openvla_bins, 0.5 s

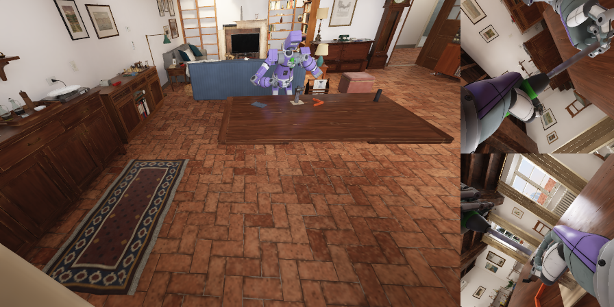R 621 -731 1987, 94 9 -34, -32 57 -75, 0, tips 18 41 106, 19 54 107, 6 45 63, -10 43 56. L 581 -834 1841, -31 65 -69, 94 9 -34, 0, tips 14 -39 123, 18 -47 124, 6 -40 76, -10 -38 73. Base. Camera 1571, -5 -80 -59

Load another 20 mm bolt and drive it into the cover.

128 128 128 106 119 115 0 128 128 128 128 128 128 128 128 128 128 128 128 126 127 130 129 145 138 0 128 128 128 128 128 128 128 128 128 128 128 128 128 128 128
